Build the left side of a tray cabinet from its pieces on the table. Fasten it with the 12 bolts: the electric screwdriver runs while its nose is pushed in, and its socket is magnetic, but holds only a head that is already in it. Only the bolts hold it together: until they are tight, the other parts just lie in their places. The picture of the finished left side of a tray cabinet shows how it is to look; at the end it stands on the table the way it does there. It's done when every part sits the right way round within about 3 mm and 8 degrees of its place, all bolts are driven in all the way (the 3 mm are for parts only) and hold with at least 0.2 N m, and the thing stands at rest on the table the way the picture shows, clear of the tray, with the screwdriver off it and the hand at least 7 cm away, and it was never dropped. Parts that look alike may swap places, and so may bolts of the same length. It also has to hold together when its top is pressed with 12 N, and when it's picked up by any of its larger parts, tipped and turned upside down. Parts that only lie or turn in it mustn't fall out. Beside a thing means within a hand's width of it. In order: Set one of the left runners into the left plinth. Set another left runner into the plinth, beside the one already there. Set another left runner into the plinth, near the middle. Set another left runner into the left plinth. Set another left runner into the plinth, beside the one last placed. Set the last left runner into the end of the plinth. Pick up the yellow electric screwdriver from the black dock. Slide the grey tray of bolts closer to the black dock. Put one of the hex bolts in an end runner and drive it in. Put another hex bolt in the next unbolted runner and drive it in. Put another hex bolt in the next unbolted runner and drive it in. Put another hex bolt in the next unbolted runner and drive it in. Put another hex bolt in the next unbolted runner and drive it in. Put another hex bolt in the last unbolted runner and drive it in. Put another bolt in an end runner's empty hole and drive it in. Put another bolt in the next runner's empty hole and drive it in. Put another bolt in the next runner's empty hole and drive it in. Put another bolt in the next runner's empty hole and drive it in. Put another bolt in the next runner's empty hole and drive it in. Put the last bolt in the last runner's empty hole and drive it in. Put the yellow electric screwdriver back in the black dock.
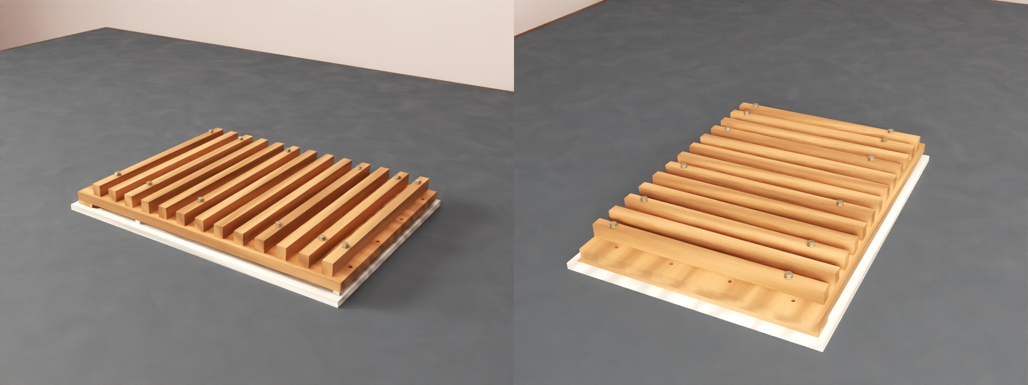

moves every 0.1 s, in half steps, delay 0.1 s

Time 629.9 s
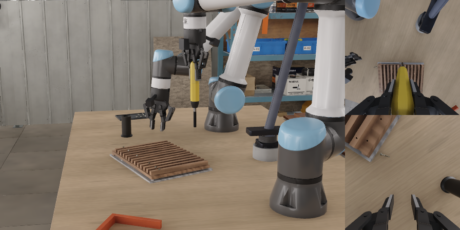C514 R488630717491599494411495545036 L522570659502600501550500414028

R516502434489514498500
R508500458494508499500
R504500477496504499500
hold
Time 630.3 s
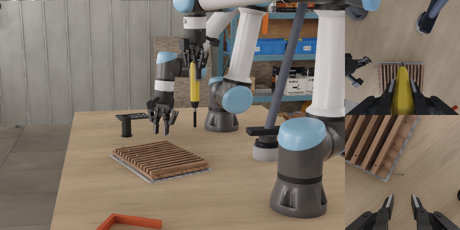C514 R492631705492599490416499554036 L522570659502600501550500414028

hold
hold
hold
hold
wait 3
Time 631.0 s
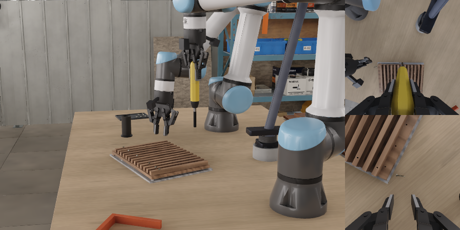C514 R492631704492599489416499554036 L522570659502600501550500414028

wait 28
R500500498500496500500
R500498498502490500475
R497498494504480501500
R494496491504468501500
R493494485506454501500
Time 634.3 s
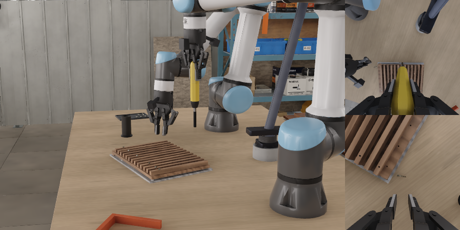C514 R491631704493599490412498547010 L522570659502600501550500414028

R495492483508444500500
R492490481508438500500
R492490481506438501500
R490490482506438501500
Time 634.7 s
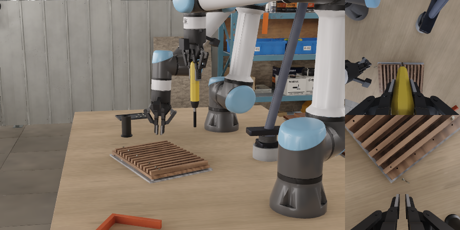C514 R490629700496600493400496508011 L522570659502600501550500414028

R490492482508436498500
R492494481508440498500
R493498483506446497500
R493504487504456497500
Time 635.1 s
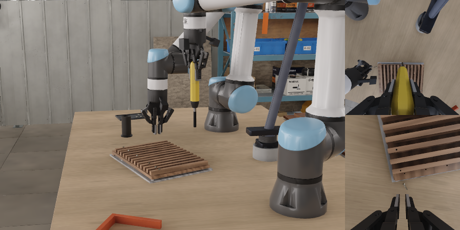C514 R488627696498600497408497462011 L522570659502600501550500414028

R496510491502468498500
R497510494500480500500
R498510498500490500500
hold
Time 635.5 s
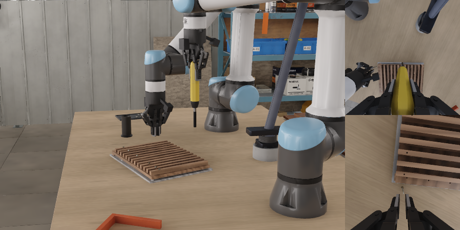C514 R487629694500600499421500439011 L522570659502600501550500414028

R500502500
hold
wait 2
R500502500
R500506500
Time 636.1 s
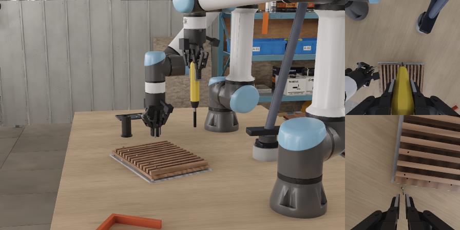C514 R487630694500600499422500438011 L522570659502600501550500414028

R500508498
R500510498
R500510500
R500510500
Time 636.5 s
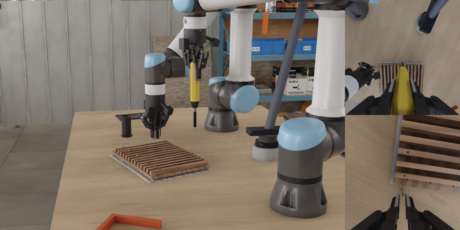C514 R487632694500600499422500438011 L522570659502600501550500414028

R500510500
R500510500
R500510500
R500510500
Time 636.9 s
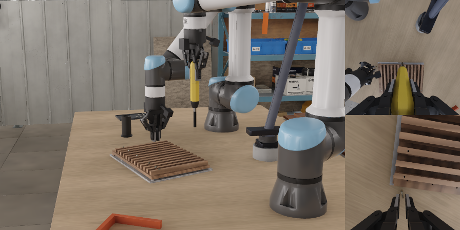C514 R487634694500600499422500438011 L522570659502600501550500414028

R500510500
R500510500
R500510500
R500510500
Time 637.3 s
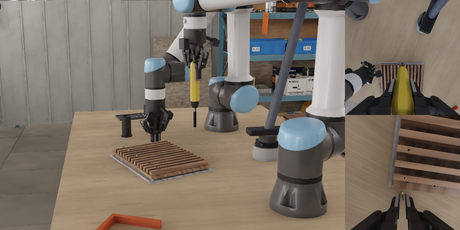C514 R487636694500600499422500438011 L522570659502600501550500414028

R500508500
hold
hold
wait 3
R500502500
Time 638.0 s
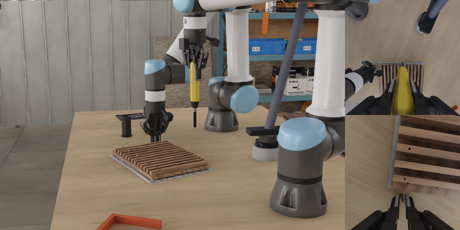C514 R487637694500600499422500438011 L522570659502600501550500414028

R500504500
R500506500
R500506500
R500506500
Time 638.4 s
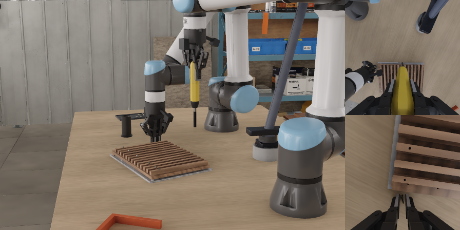C514 R487638694500600499422500438011 L522570659502600501550500414028

R498506500
R500506500
R500506500
hold
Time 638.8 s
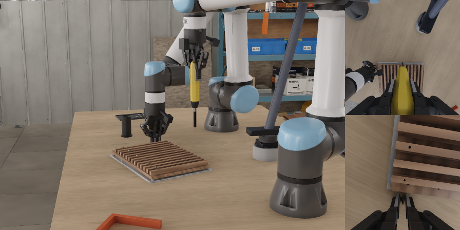C514 R487639694500600499422500438011 L522570659502600501550500414028

hold
hold
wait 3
R500506500500500500488
hold
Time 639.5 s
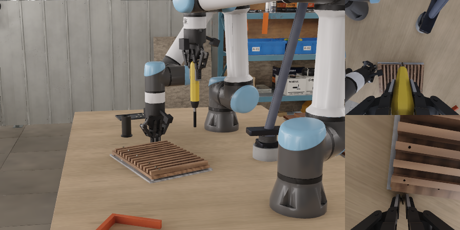C514 R487639694500600500422500438010 L522570659502600501550500414028

hold
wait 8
R500502500
R500496500
R500482500
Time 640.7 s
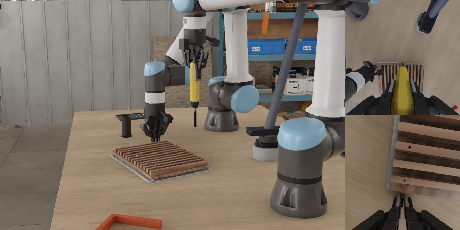C514 R487639694500600500422500438006 L522570659502600501550500414028

R500466502
R498458509500496500500
R495458515500490500500
R488466531500478498500
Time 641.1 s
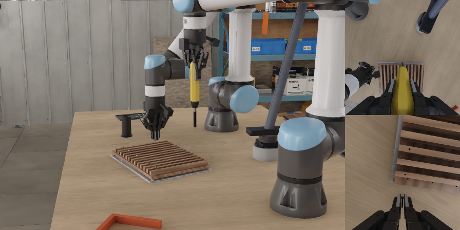C514 R486632695500600499423499436006 L522570659502600502550500414028

R481476551500466500500
R473488572500456500500
R466498588502446500500
R464502597502438500500
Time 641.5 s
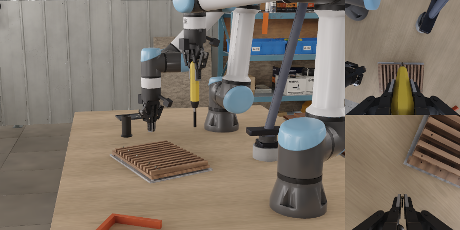C514 R482627708500600498444499417006 L522570659502600502550500414028

R465502603502436502500
R465504603502436502500
R463506601502436502500
R464506599504438499500
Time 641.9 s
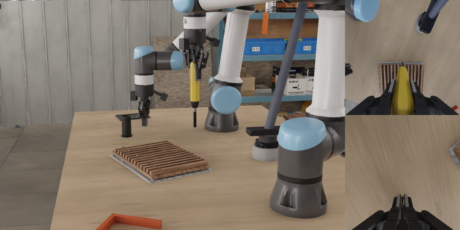C514 R474628730500600498489498401006 L522570659502600502550500414028

R465504601504436501500
R464502599502436502500
R462502599502436500500
R463502603502436500500
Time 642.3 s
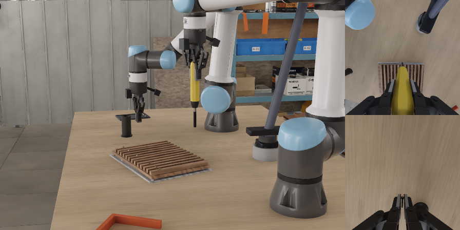C514 R466629752500600499537499407006 L522570659502600502550500414028

R467502602502436502500
R467502600502436502500
R463504603502438502500
R461504605502436502500
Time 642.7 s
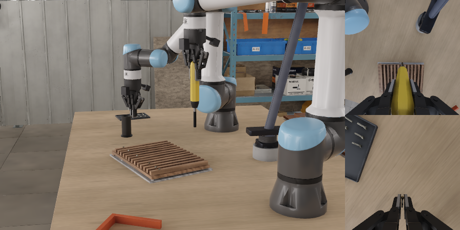C514 R458629774500600500576500435006 L522570659502600502550500414028

R464502599502436502500
R464502599502436500500
R462504599502436500500
R465508590502442502500
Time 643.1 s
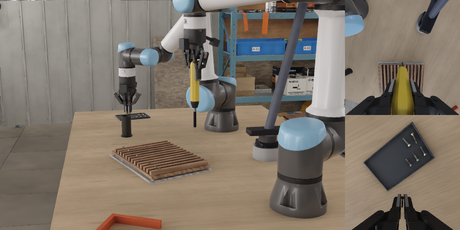C514 R450630797500600500598500478006 L522570659502600502550500414028

R469510581502450502500
R477514561500462502500
R485520540500474502500
R492524520502486502500
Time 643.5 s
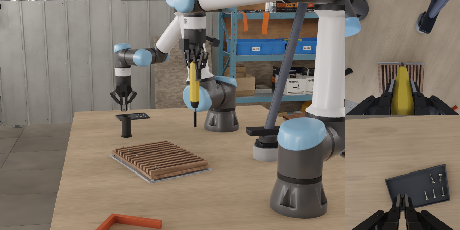C514 R444632812499600500599501512006 L522570659502600501550500414028

R497526507
R500520500
R500514500500500500500
R500506500
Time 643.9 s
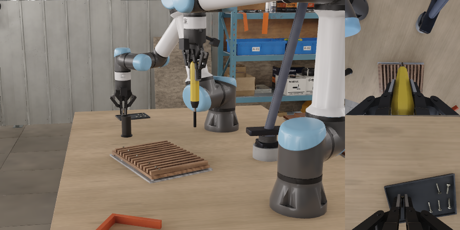C514 R444637814499600501599501517006 L522570659502600501550500414028

hold
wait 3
R500502500
hold
R500504500
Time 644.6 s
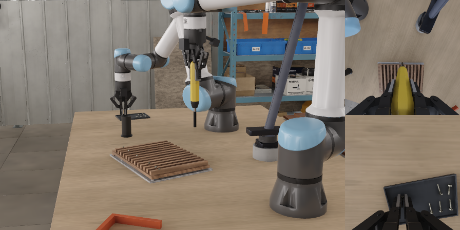C514 R444638814499600501599501517006 L522570659502600501550500414028

hold
hold
R500502500
hold
R500504500
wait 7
R500504500500500500514
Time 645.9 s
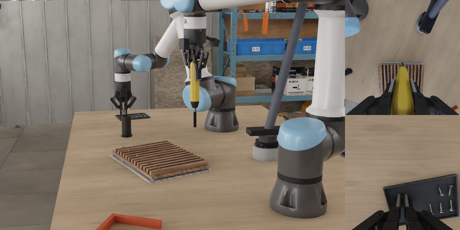C514 R444638814499600501599501517006 L522570659502600501550500414028

R500504500500500500506
hold
hold
hold
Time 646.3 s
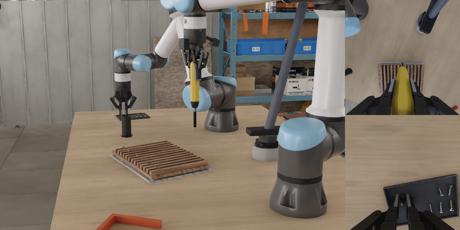C514 R444638814499600501599500517012 L522570659502600501550500414028

R500500500
R500494500
R500486498
R500476498
R500460500
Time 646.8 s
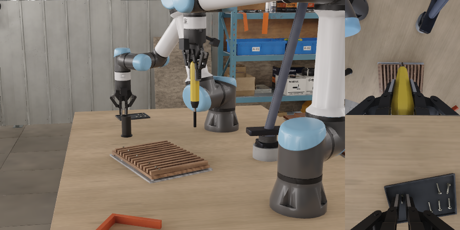C514 R444636814499600501599501517012 L522570659502600501550500414028

R500456502
R500476500
R500494500
hold
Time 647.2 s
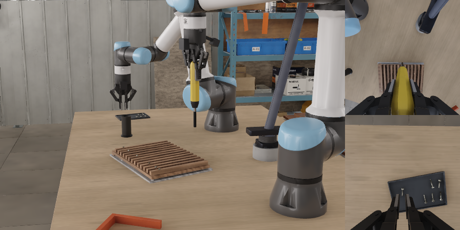C514 R444630814499600501599501517012 L522570659502600501550500414028

hold
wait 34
R501494496498498498500
R504490487493494497500
R509488472483490495500
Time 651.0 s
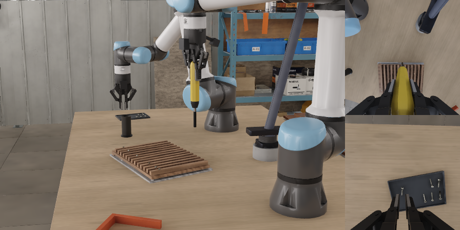C514 R444629813500600500598500518012 L522570659502600501550500414028

R514490457474484493500
R517492450470480492500
R517496452470480492500
R515500462474484493500
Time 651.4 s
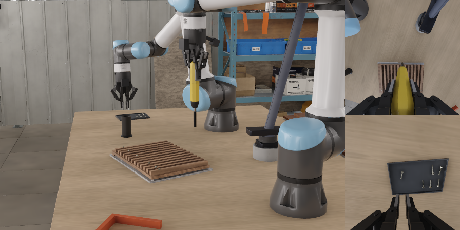C514 R447627804506598482595499530012 L522570659502600501550500414028

R511500473481490496500
R506500487489496498500
hold
hold
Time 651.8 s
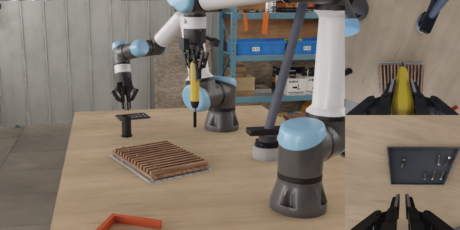C514 R449627799510595472593501536012 L522570659502600501550500414028

hold
hold
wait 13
R499502504498500498500
R496504511494504499500
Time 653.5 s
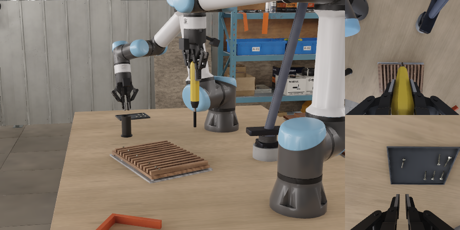C514 R449627799510595471593501536012 L522570659502600501550500414028

R492506522487510498500
R487510537476516494500
R485516550470522492500
R484520554466524492500
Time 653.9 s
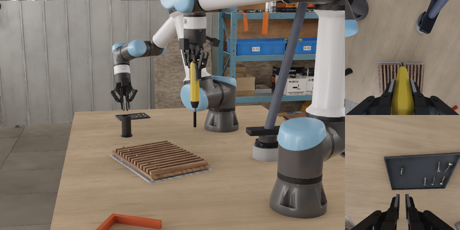C514 R447629806510590459596502527012 L522570659502600502550500414028

R485520548470520492500
R489522537476514492500
R492518520487508496500
R496514509494504499500
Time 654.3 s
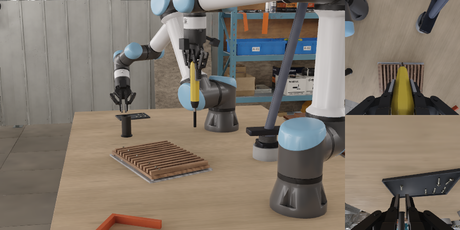C514 R444633815508580441599500514012 L522570659502600502550500414028

R500508502
hold
hold
hold
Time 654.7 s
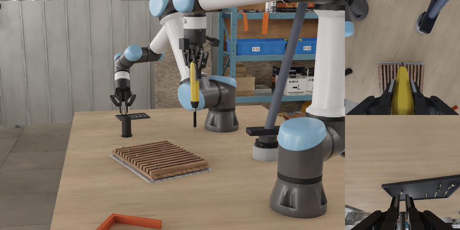C514 R444635816508579439599500513012 L522570660502600501550500414028

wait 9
R498500498
hold
hold
R500500500
